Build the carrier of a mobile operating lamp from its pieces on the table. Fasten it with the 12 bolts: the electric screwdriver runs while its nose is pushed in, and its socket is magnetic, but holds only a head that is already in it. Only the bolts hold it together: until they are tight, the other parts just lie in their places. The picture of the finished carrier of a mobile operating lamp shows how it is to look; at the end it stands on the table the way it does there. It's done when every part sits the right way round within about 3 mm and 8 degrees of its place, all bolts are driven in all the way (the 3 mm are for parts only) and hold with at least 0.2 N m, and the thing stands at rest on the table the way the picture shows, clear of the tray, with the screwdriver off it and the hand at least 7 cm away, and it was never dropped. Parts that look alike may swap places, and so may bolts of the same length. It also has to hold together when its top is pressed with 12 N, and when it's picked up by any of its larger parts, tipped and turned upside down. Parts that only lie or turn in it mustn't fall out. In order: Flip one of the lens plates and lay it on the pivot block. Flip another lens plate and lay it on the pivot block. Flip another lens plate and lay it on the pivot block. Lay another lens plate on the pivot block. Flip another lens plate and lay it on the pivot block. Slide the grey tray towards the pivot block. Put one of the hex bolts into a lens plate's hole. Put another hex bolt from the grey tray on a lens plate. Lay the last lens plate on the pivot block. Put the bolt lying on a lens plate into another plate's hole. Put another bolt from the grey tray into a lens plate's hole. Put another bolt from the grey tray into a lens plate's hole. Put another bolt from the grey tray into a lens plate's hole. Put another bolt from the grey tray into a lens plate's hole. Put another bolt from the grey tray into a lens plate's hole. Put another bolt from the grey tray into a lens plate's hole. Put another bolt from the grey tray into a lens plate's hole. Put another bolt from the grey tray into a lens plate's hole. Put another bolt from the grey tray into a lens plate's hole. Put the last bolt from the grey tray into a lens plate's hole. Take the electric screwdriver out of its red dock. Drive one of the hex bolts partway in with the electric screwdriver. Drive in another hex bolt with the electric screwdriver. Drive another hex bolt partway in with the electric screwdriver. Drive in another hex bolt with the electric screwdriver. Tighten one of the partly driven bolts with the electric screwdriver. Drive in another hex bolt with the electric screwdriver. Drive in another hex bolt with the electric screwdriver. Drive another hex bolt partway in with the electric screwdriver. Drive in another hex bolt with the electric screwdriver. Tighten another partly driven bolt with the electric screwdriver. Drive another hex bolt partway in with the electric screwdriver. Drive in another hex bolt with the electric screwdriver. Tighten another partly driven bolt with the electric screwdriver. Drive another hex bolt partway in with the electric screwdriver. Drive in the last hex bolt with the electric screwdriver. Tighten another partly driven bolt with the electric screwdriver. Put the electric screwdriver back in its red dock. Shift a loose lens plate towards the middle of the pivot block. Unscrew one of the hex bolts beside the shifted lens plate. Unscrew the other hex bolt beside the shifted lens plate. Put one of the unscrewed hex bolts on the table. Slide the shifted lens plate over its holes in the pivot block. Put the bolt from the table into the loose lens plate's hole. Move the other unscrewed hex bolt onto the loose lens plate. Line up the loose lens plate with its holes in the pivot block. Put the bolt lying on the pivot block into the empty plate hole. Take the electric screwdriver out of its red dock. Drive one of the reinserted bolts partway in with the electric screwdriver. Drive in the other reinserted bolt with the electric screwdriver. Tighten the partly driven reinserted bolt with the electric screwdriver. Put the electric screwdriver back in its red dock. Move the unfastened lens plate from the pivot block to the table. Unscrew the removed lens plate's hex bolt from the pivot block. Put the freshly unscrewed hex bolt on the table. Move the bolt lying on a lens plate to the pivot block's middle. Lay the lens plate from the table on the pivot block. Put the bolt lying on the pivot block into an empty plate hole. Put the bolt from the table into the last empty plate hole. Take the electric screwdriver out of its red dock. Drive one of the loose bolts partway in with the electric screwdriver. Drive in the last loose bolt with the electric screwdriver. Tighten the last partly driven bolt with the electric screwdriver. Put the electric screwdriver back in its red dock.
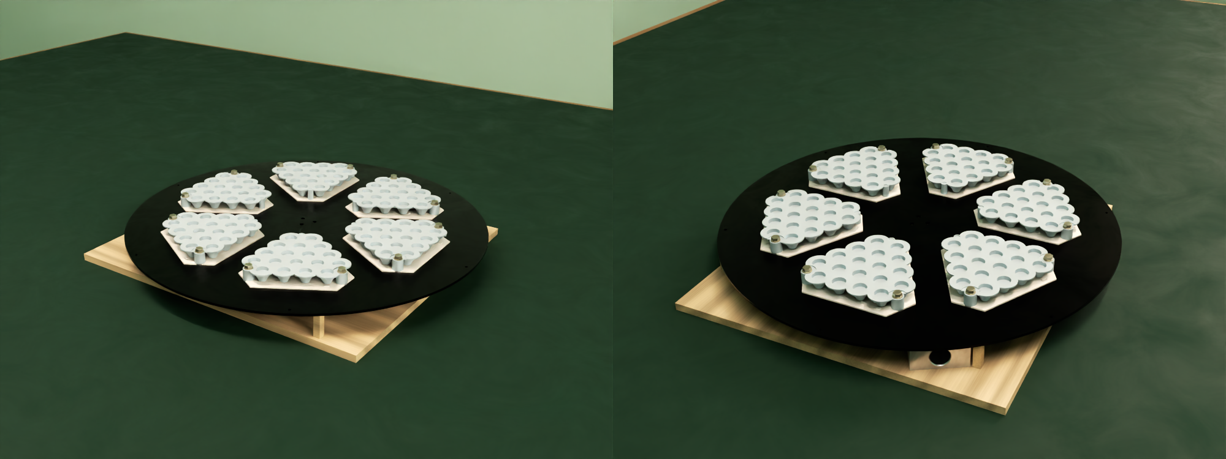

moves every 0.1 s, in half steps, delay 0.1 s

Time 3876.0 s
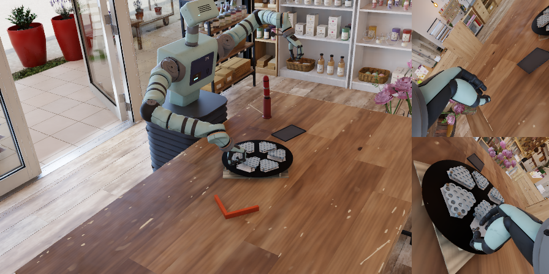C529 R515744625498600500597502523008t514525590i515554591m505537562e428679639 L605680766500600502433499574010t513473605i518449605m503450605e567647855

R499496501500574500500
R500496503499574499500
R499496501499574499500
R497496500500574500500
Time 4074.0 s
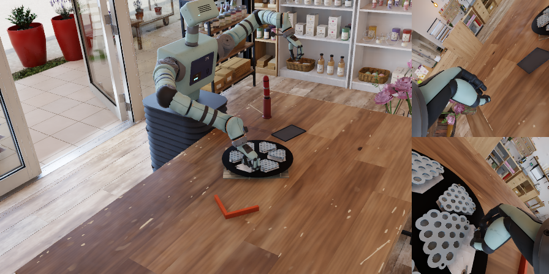C529 R531744616500600503553502415007t514525590i515554592m506536562e452667637 L605680766500600502433499574010t513473605i518449605m503450605e567647855

R499496501499574501500e558504511
R497498500499576501500
R499498501500574503500
R499498504500570503500
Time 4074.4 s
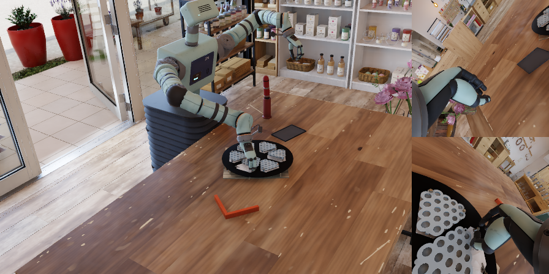C529 R532744616501600502499502400007t514525590i515554592m506536562e464668640 L606680766500600502433499574010t513473605i518449605m503450605e567647855

R497496503499556501500
R499496501500538500500
R499496501501520501500
hold
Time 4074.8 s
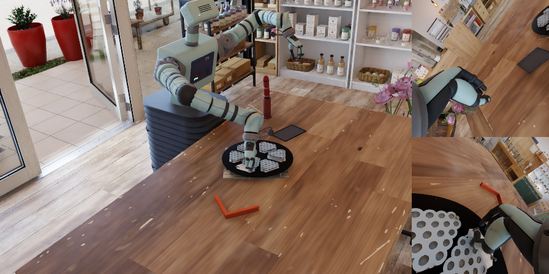C529 R533744615502600502463502407007t514525590i515554592m506536562e471668642 L606680766500600502433499574010t513473605i518449605m503450605e567647855

hold
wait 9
Rt500502500i500497500
R497498500t501504500i501495500
R497498497i501495500
